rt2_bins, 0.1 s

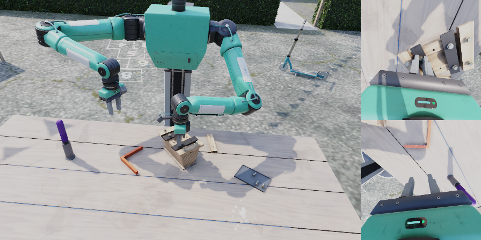R 483 -251 1010, 0 0 -100, 87 -50 0, 37. L 547 56 900, 0 0 -100, -100 -7 0, 12. Base. Camera 1412 95 1659, -81 -4 -59, -7 100 4

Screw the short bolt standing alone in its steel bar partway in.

0 128 128 128 128 128 128 169 128 128 128 128 128 128 248 128 128 128
